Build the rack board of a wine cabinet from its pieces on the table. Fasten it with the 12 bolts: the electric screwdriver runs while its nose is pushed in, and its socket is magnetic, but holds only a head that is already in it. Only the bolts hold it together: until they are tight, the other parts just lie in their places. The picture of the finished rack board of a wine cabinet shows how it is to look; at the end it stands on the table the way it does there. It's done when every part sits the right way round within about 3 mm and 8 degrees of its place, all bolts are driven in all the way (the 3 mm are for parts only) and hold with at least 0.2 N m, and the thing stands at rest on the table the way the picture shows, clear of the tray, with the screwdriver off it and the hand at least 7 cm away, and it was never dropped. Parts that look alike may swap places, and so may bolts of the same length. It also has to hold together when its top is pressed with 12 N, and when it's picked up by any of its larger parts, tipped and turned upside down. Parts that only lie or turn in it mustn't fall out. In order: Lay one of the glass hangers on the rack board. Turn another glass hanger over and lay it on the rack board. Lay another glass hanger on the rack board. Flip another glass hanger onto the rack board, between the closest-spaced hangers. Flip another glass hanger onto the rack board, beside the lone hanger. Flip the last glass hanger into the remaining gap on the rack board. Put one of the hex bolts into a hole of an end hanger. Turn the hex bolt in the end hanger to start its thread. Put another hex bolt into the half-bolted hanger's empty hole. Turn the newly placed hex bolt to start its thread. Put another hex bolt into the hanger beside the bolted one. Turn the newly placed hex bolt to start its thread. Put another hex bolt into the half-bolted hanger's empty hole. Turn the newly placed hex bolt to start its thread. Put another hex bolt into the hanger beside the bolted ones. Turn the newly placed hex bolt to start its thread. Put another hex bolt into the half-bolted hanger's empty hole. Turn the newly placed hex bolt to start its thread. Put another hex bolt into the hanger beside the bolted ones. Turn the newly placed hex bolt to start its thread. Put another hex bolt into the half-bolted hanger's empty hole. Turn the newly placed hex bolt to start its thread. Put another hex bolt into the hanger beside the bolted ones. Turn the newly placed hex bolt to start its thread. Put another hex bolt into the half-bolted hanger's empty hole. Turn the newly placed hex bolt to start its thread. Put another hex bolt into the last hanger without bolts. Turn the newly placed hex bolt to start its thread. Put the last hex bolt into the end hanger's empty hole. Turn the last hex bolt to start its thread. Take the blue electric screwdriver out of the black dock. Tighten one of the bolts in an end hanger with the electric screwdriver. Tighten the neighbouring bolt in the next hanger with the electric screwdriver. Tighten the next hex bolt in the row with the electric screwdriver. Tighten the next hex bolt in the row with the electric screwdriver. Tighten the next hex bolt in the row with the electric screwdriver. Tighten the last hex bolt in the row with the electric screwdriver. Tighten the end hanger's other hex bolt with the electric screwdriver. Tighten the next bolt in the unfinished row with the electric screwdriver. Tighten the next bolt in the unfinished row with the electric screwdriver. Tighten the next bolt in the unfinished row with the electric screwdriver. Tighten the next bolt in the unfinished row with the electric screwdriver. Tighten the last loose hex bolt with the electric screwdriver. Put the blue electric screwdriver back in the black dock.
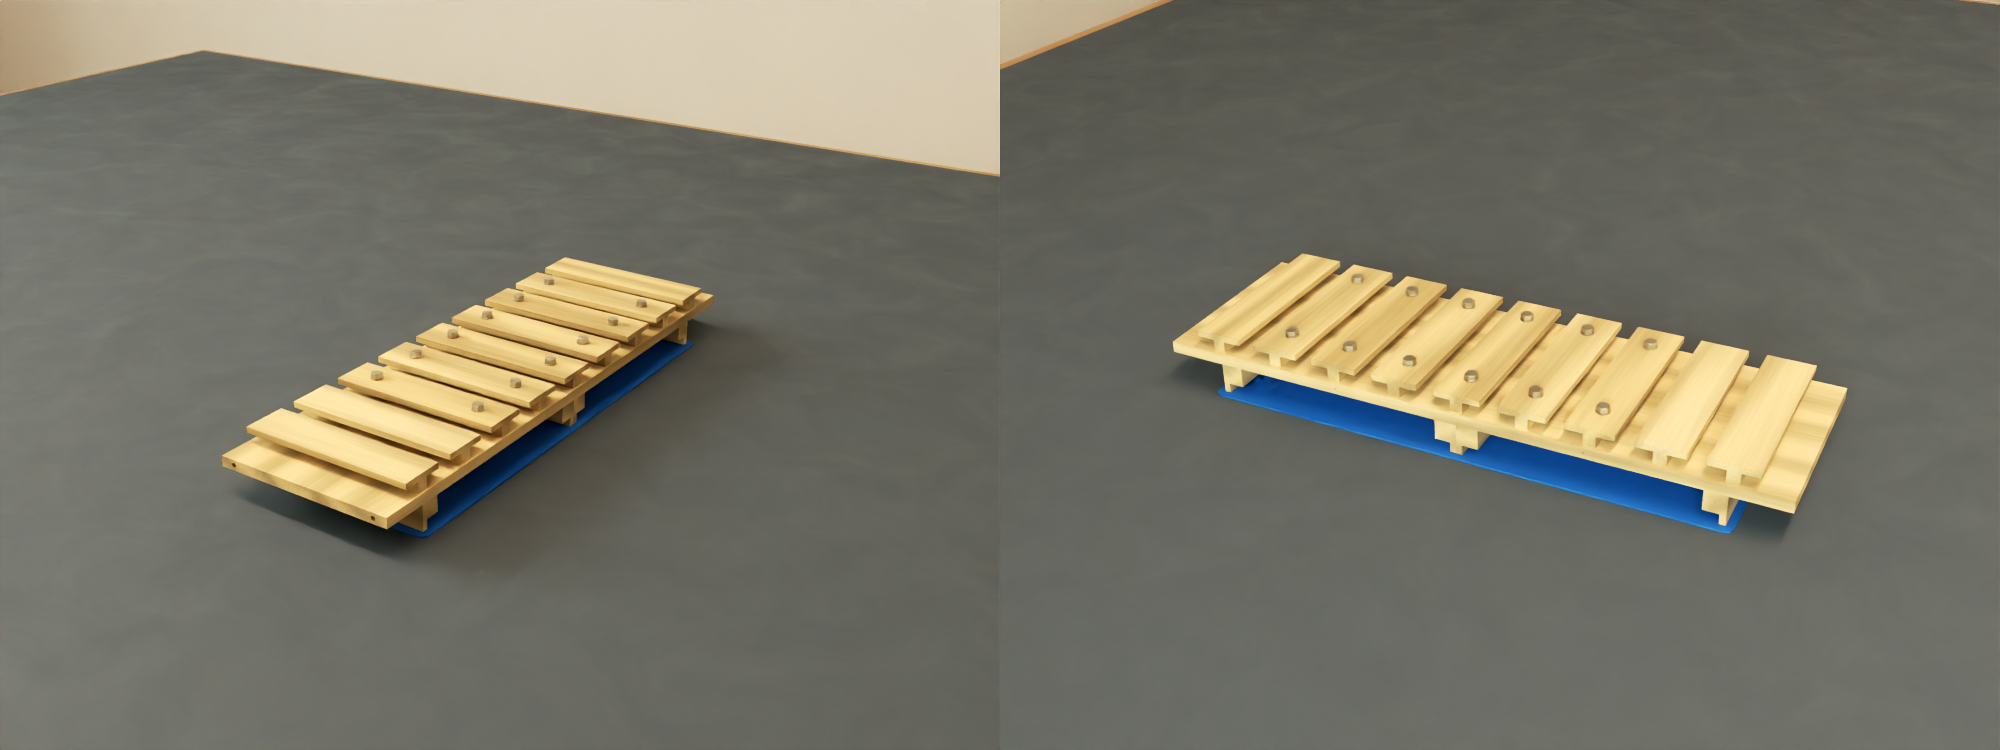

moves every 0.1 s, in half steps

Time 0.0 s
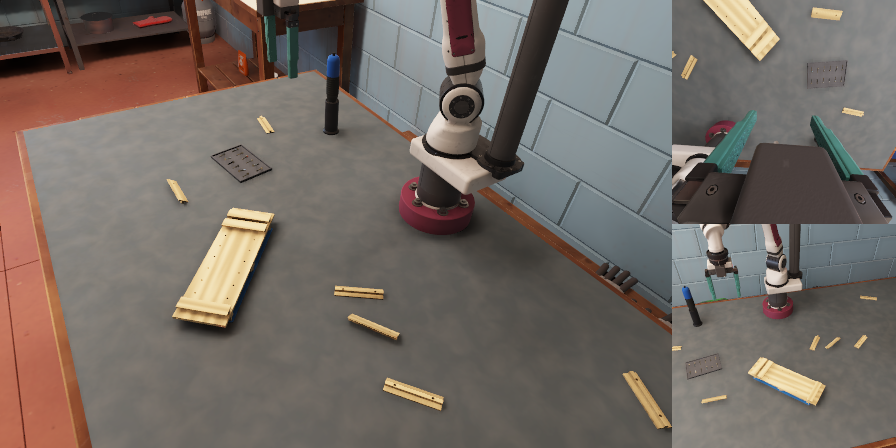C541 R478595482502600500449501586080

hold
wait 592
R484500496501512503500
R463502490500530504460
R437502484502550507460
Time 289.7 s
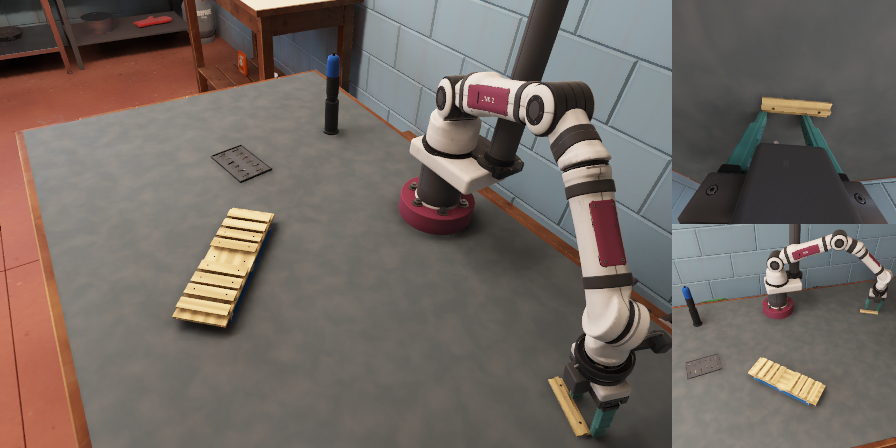C541 R605671341528596502491501600050

hold
hold
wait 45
R502498501
R508496501
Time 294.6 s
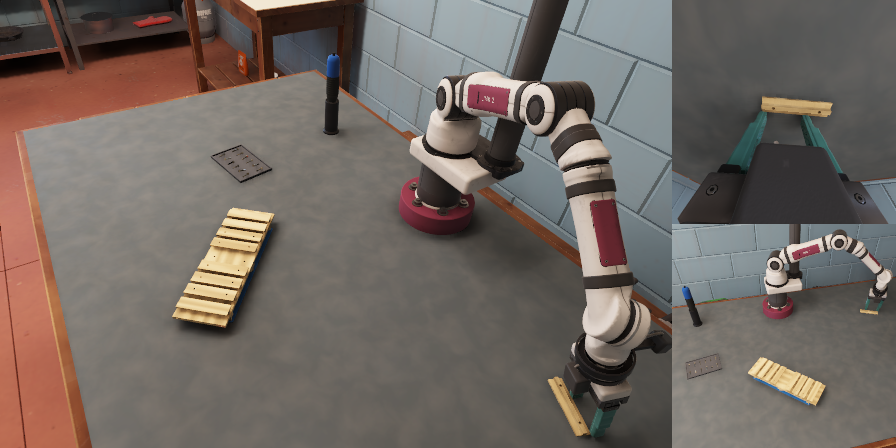C541 R605671341527596502491501600050

R513490501
R511484500
R506480500
R504478501
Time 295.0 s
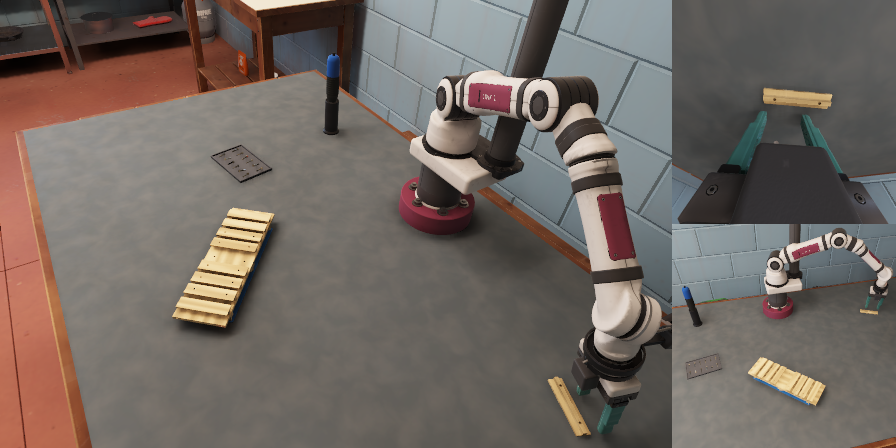C541 R607668341527596502491501600050

R502472501500496500500
R498460499499492502500
R493456502494480504500
R487460506489458506500
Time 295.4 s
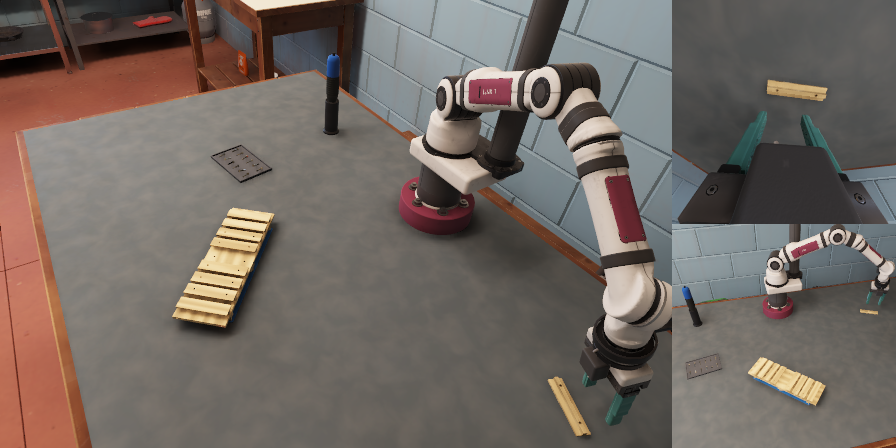C541 R606661341526597502484503599050

R484470509483436511500
R481476510479416516500
R481482510476402517472
R479486511478394517500
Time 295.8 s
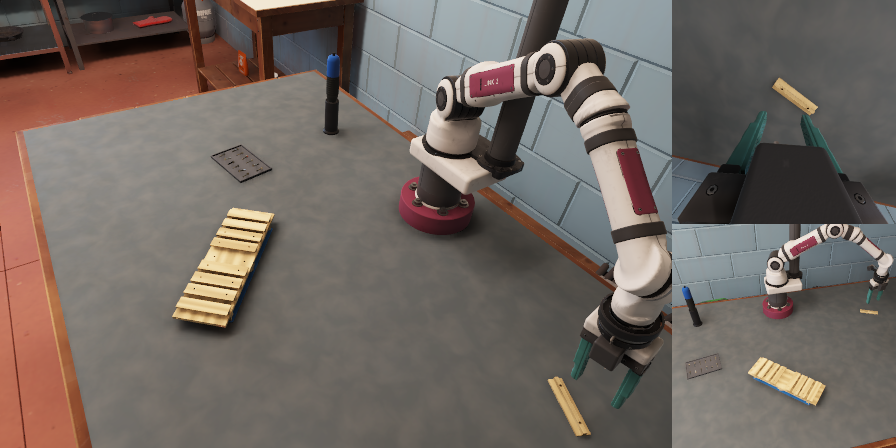C541 R603656342517599499434512574049

R479492511482392519500
R479494509483390521500
R482496508485390522500
R484498507488390521500
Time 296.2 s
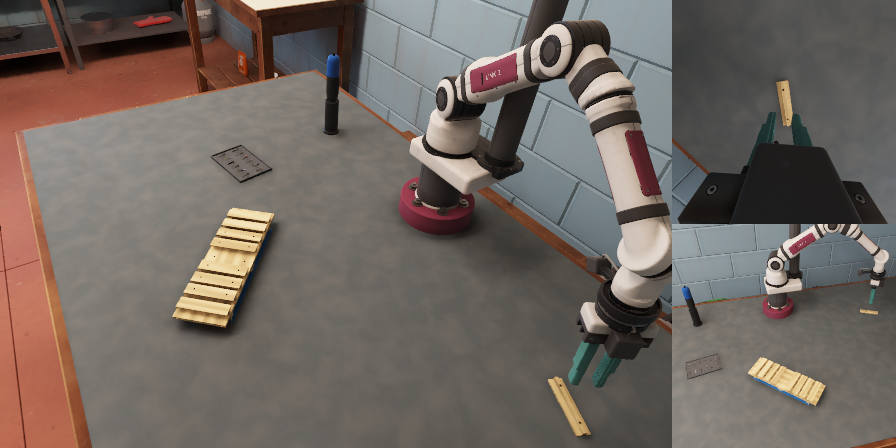C541 R598654344505600494400505505022

R486500508490390522500
R488500508491388522500
R491498507493388523500
R492498505493388523500
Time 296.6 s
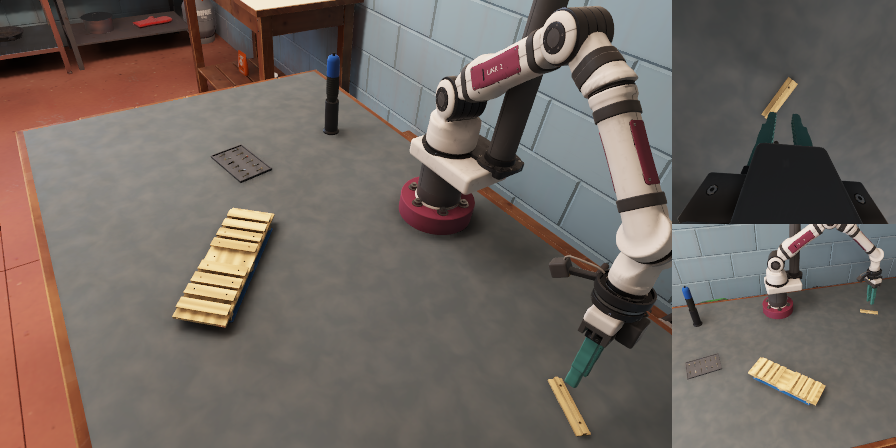C541 R596654345496599488427489432022

R493500506495388524500
R497500507496388526500
R501502509496388526500
R503504510498390527500
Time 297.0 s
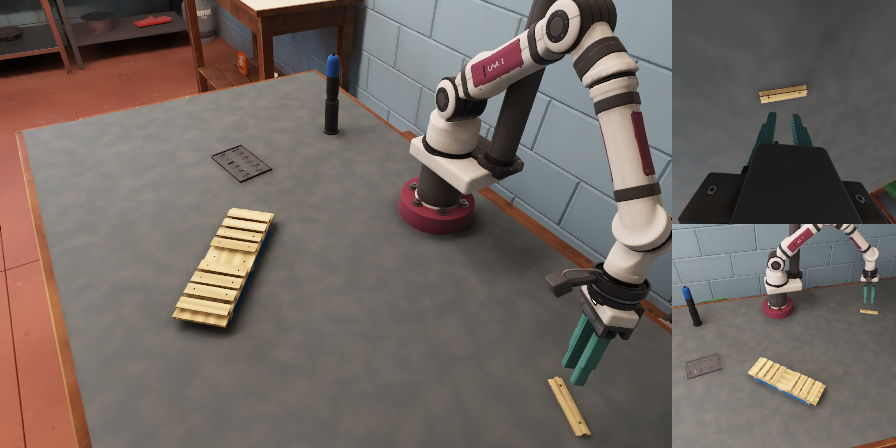C541 R596654346492598480501480402022

R503508510498390527500
R506512511500390528500
R508518512500392528500
R508524514500398528500
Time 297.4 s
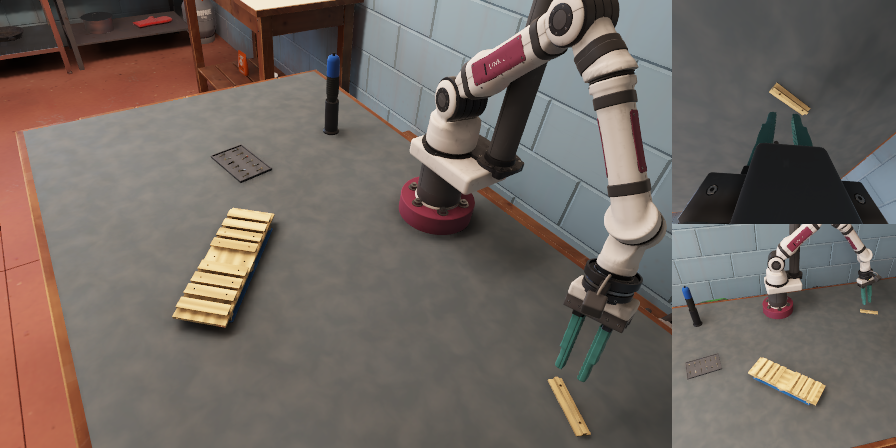C541 R597656349491596472573487433022

R508530514500412523500
R507534509500432517500
R504534506502454511500
R501532503502474507500
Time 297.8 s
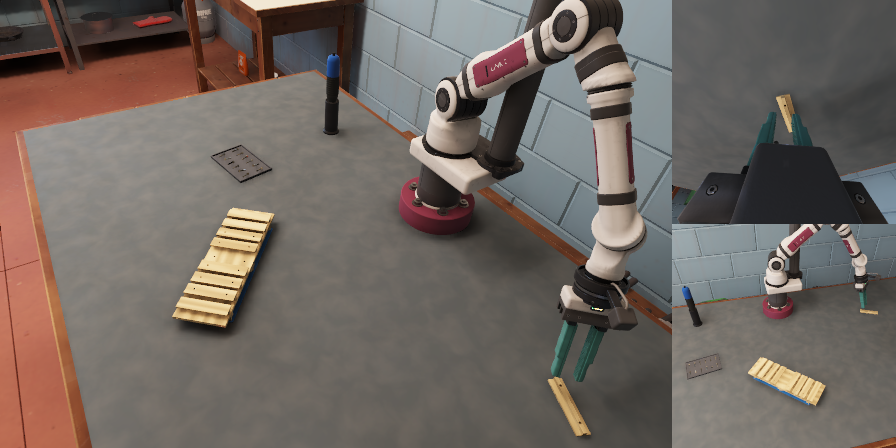C541 R599663351494595469597499477022

R500522500500488504500
hold
R500502500
hold
hold
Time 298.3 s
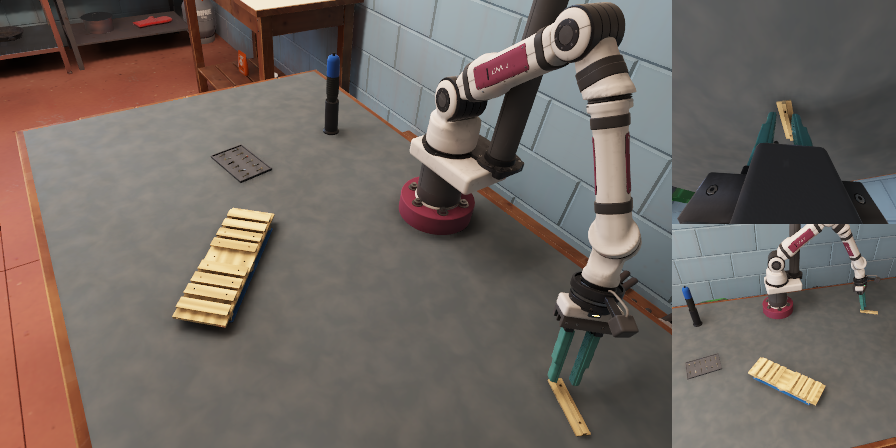C541 R599666351493595468598501482022

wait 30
R500502500
R500506500
R500512500500498500500
R499516502
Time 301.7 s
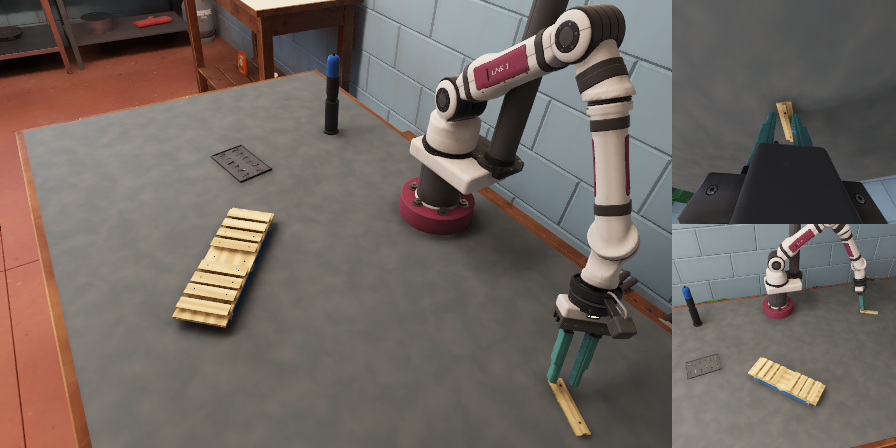C541 R599667351493595468598501483022

R499516502
R499510502
R500506500
hold
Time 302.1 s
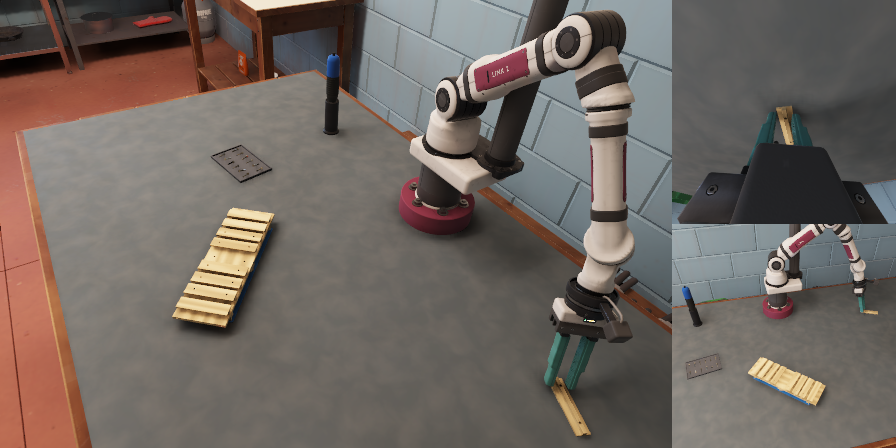C541 R599670352494595468599501483022

R501504498
hold
hold
R500500500500500500478
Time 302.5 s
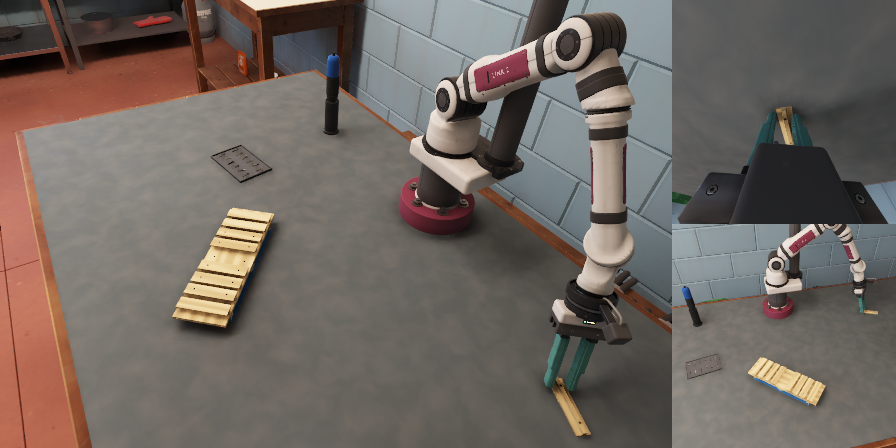C541 R599670351494595468599501483022

hold
hold
hold
hold
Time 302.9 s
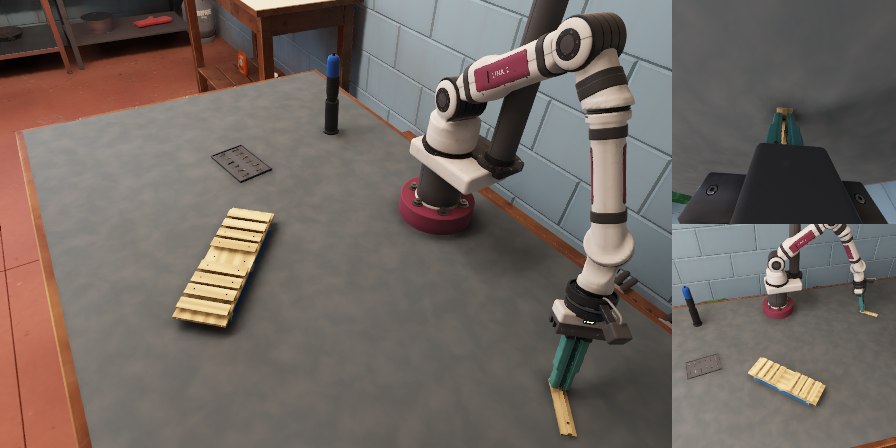C541 R599670351494595468599501483006

hold
hold
hold
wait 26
R500494500
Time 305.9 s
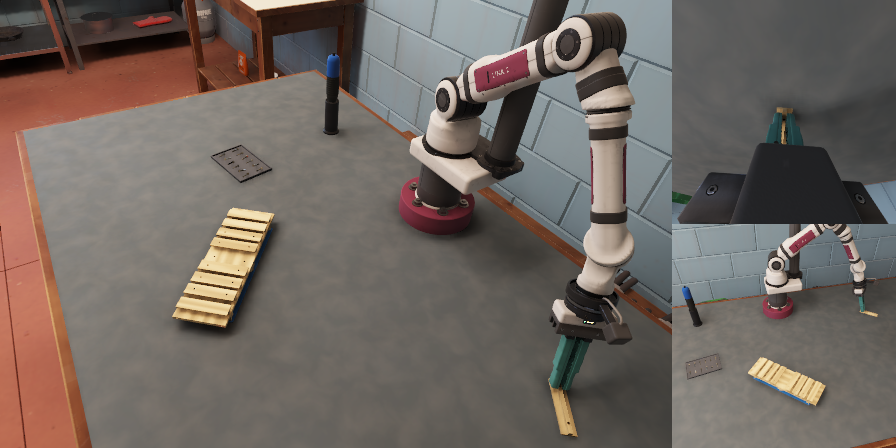C541 R599670351494595468599501483006

R500488500
R500472500499508497500
R500456500498518493500
R494440500499536491500
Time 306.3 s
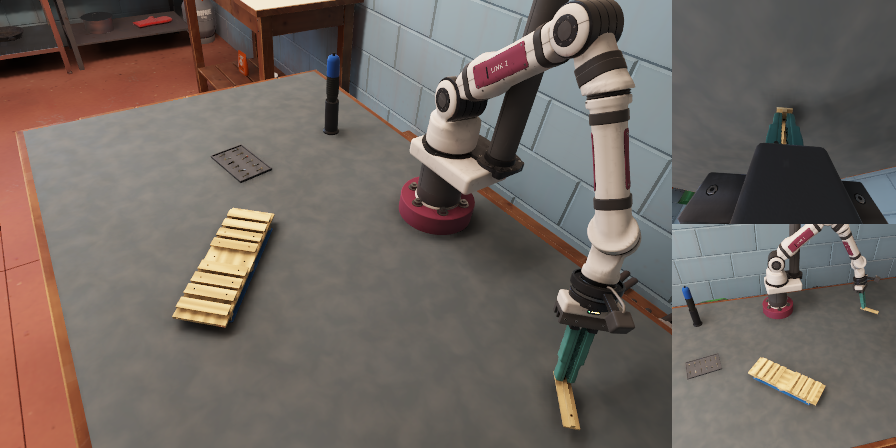C541 R599663351494595468597497475006

R485430501501554492500
R470432501500576494500
R452442501500592496500
R437456502496602500500
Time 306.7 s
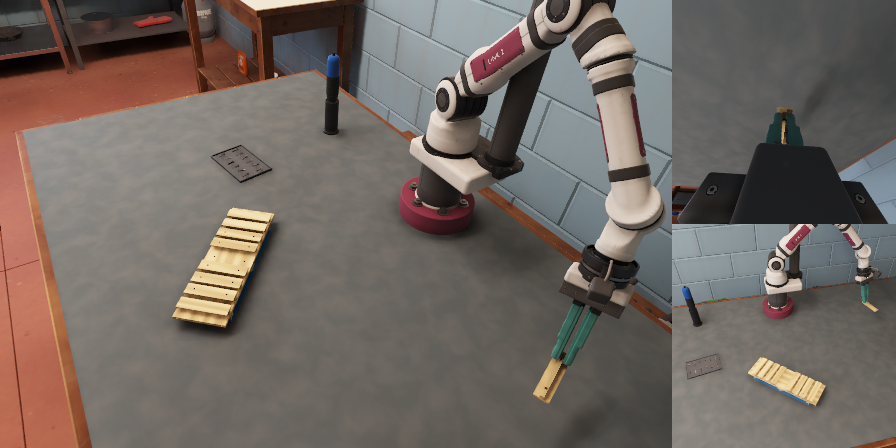C541 R591650351483595474568493427006

R432464499492604505500
R430474499486604509500
R430480499480604512500
R432486499475604514500
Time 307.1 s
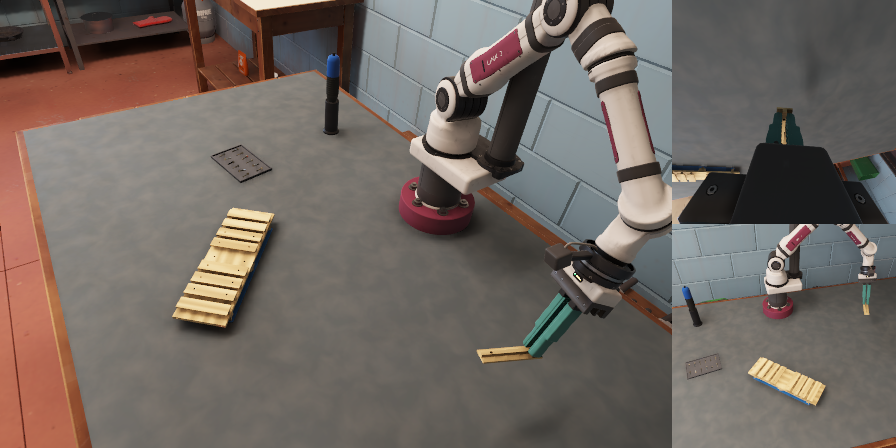C541 R577645351463591484503484401006

R434492500470600516500
R434498500464596521500
R435502501461596524500
R437502502454592525500
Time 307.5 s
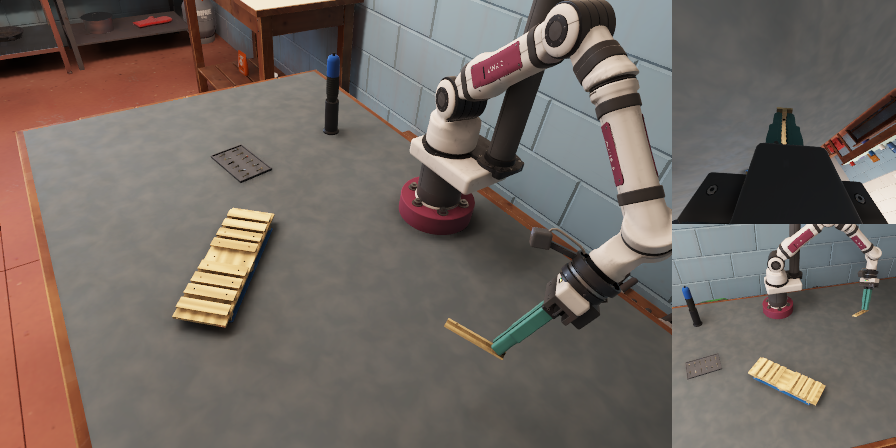C541 R563644351444582495445458427006

R439502502449590527500
R441500503444586528500
R445500504441584531500
R448498506438578532500
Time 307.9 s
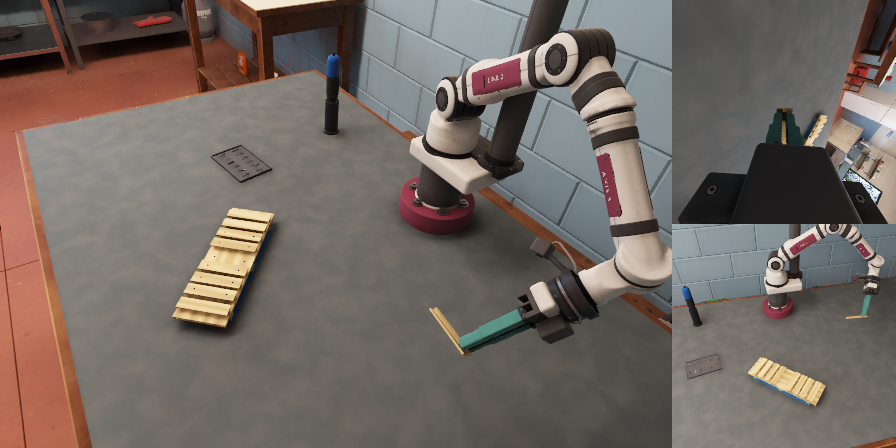C541 R551644352428569504431428491006

R450498507434574532500
R454498508431572535500
R459498508428570537500
R464500510425566538500
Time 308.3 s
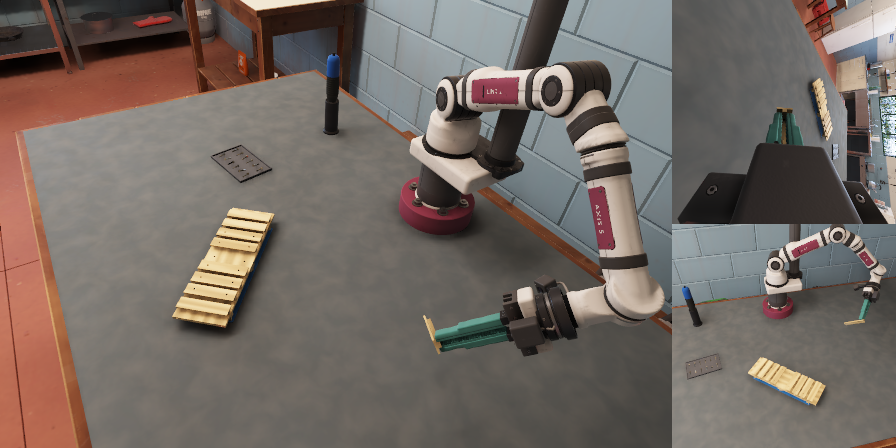C541 R542643354417554513462428557006

R468504511421562538500
R471506515420558540500
R475508516420554542500
R480510514427546538500
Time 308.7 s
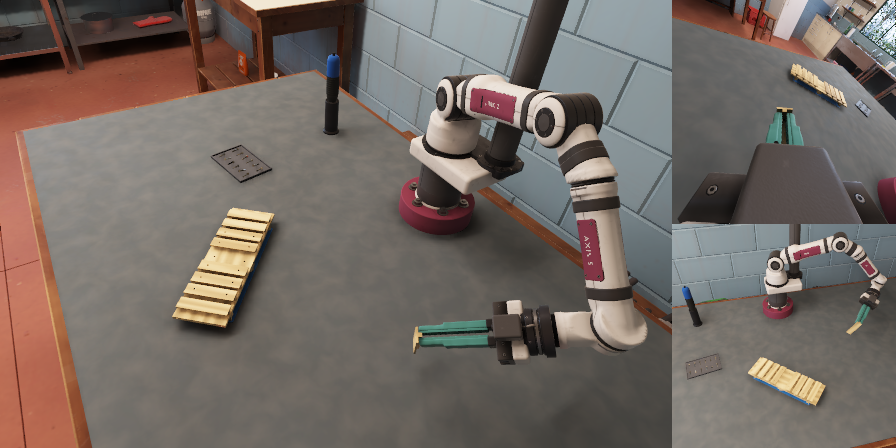C541 R537645358411540522509468594006

R484514513435540535500
R491518512451528526500
R495522507470516516500
R499520502486506508500
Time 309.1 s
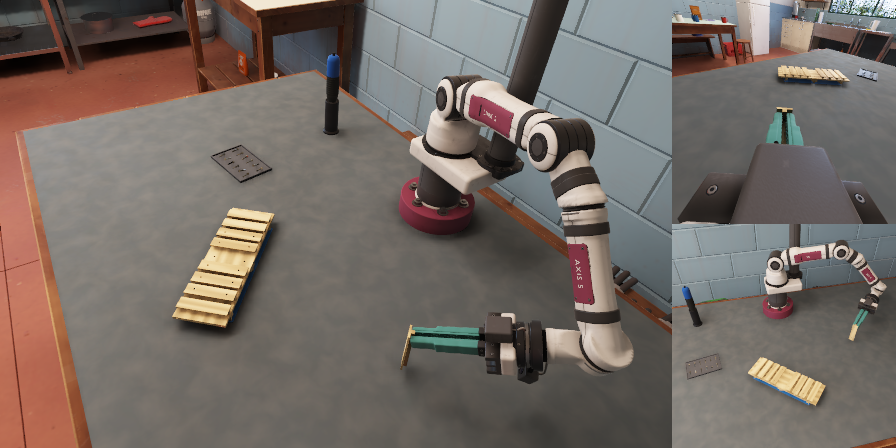C541 R535649359409532527529501596006

R499518502
R500512500
R500506500501500498500
hold
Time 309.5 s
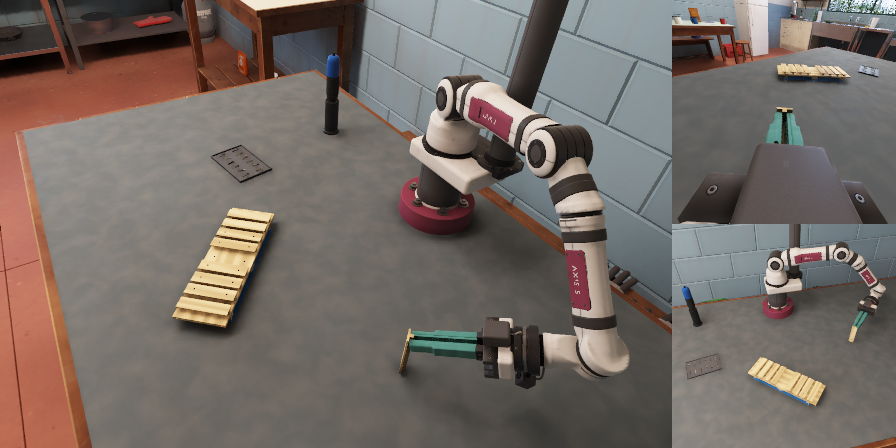C541 R535651360409532527529501596006

hold
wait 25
R500502500
R500504500
R500504500498500499500
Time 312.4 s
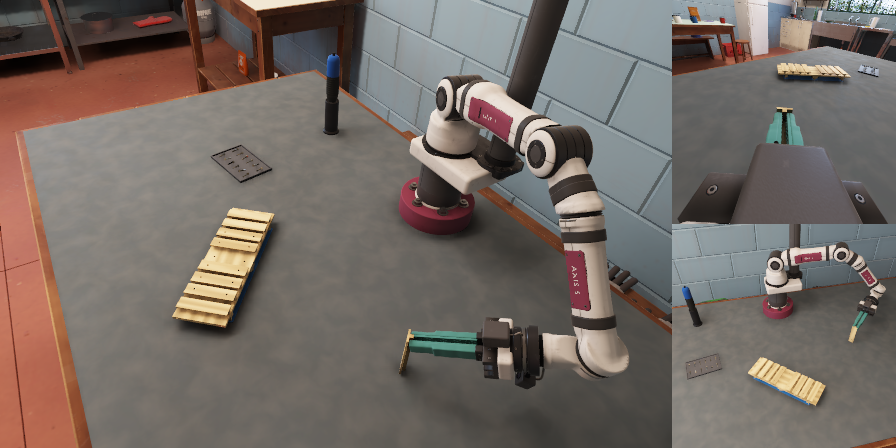C541 R535651360409533527529501596006

R500502500498500499540
hold
hold
hold
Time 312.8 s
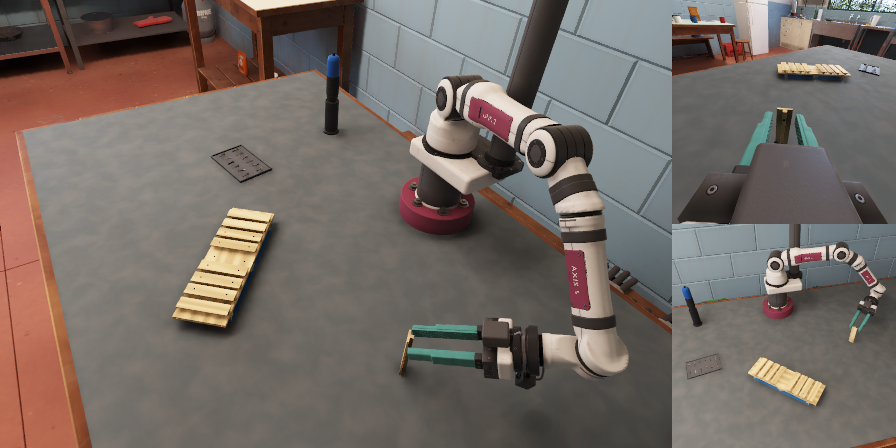C541 R535651360410533527529502596040

hold
hold
hold
R500498500497500490500
R499496502493500478500
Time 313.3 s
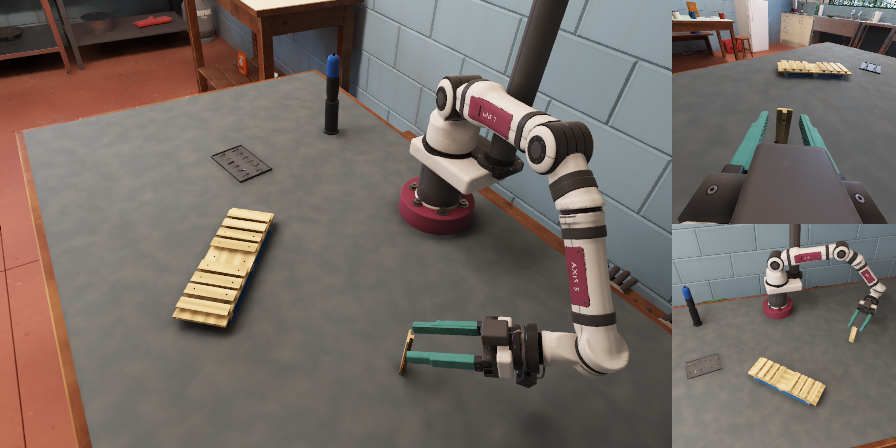C541 R535651360411537526529502596046

R499496502488500463500
R500494500486500454500
R498494499484500447500
R498492499482500442500
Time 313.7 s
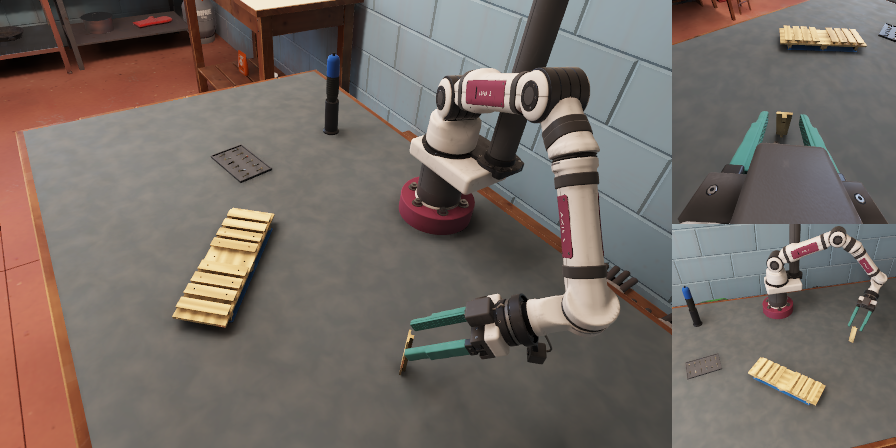C541 R534650360428566521529502596046

R498492499481502439500
R500494500481502439500
R500494500482500440500
R499494502482500440500
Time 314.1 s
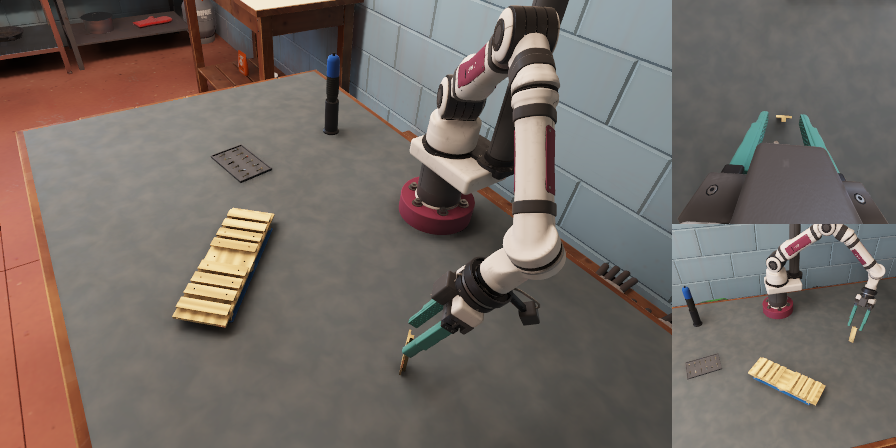C541 R535649360463592511530501595046

R497494501482500440500
R497496501482500440500
R500496500482500440500
R500498500482500440500
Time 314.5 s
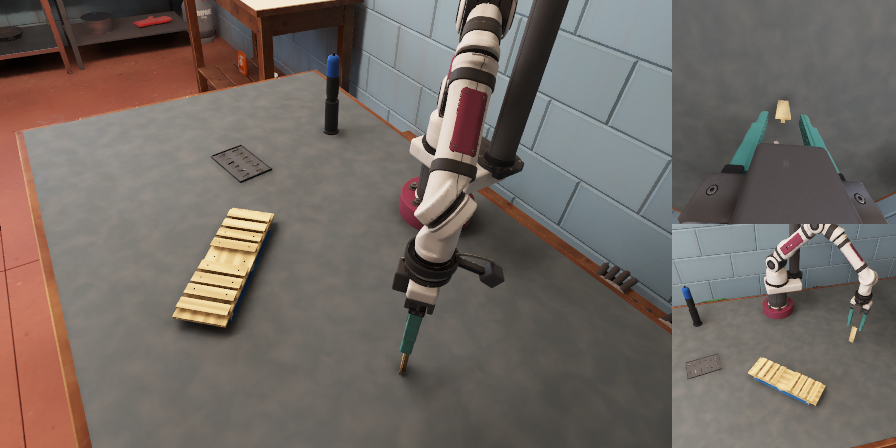C541 R534649360504600498530500595046

R501498498481500439500
R501498498481500439500
R498496499480500441500
R498496499480500441500
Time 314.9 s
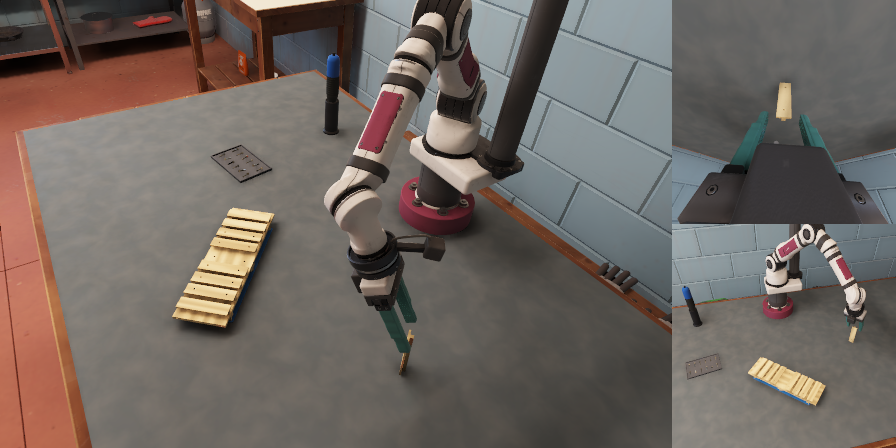C541 R534648360545588485531500595046

R498498499480500441500
R498500499481500439500
R498502499481500439500
R499502502482498440500
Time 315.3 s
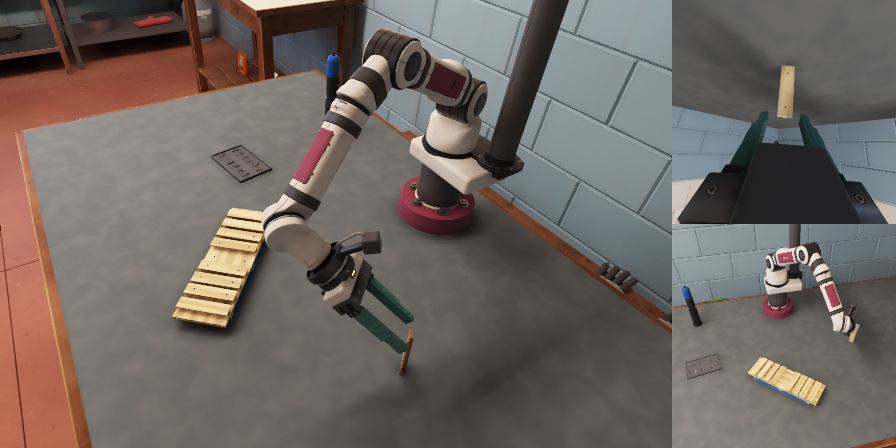C541 R534648360577559475531500595046

R501502503482498442500
R499502502482500442500
R499504502484500442500
R501504503484500447500
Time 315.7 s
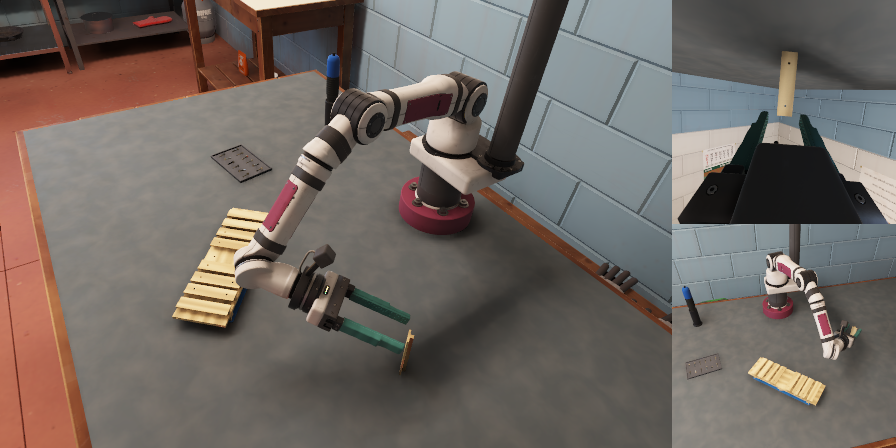C541 R533648360593521471530499595046

R501504503487500456500
R501502503490500466500
R501502503493500478500
hold
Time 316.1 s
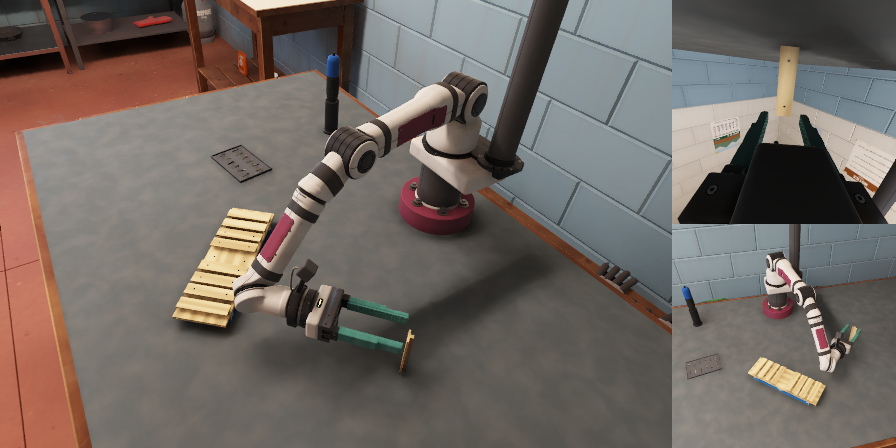C541 R534648360595499470530499595046

hold
hold
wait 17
R501500498
R506500496
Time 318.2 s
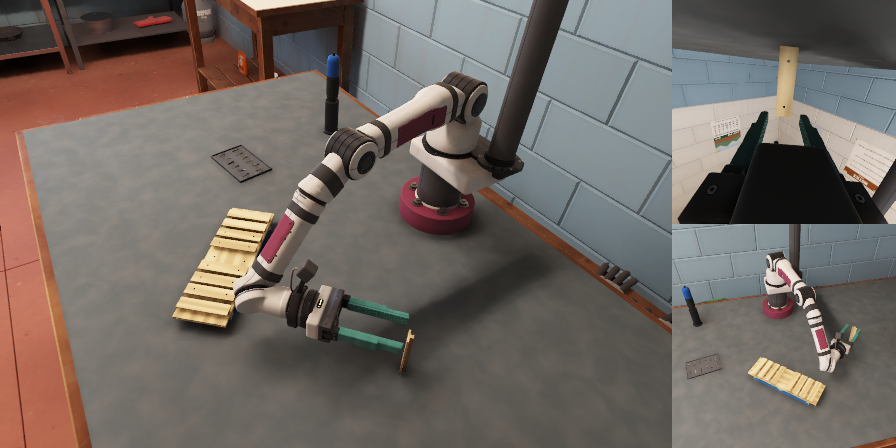C541 R534648360595499470530499595046

R514500492
R513500494
R507500498
R504500500
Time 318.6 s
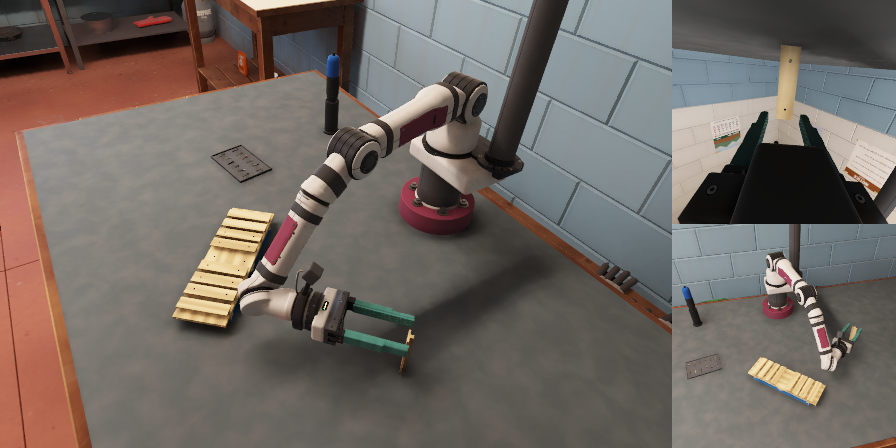C541 R536648359595499470530499595046

hold
R503500499
hold
R500500500500498500473
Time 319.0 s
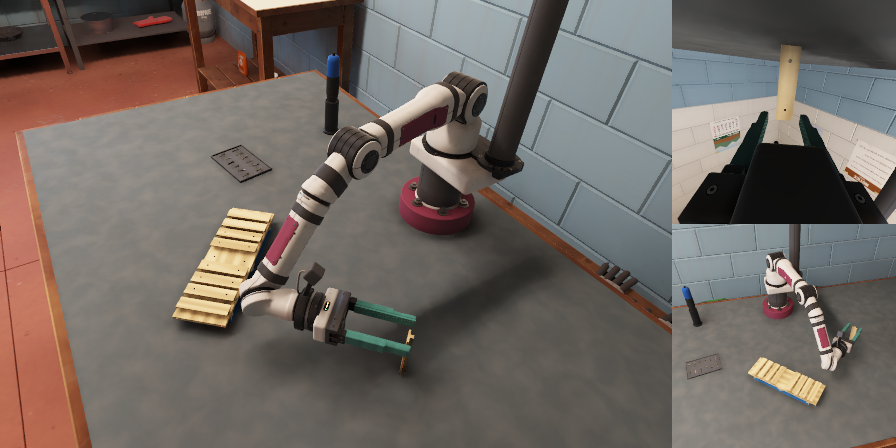C541 R536648359595499470530499595046

hold
R500500500500500500500
hold
R500500500500500500492
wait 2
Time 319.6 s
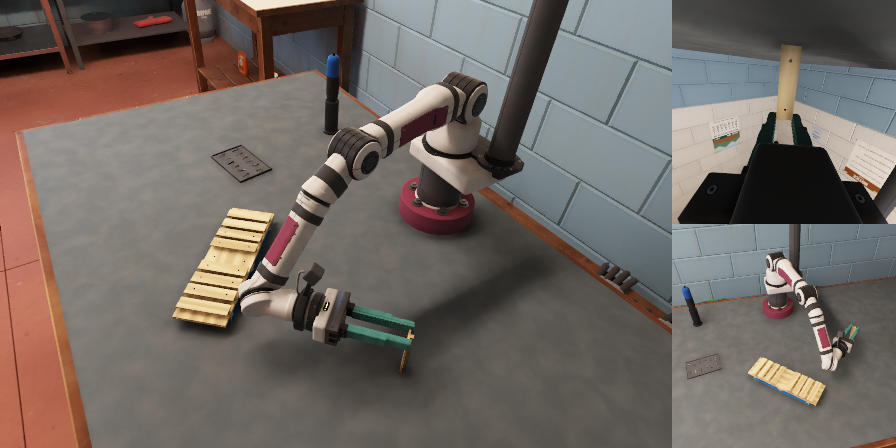C541 R536648359596499471529499596022

R500500500500500500504
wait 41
R500494500
R499486502
R493474506502500505500
R483468515504500512500
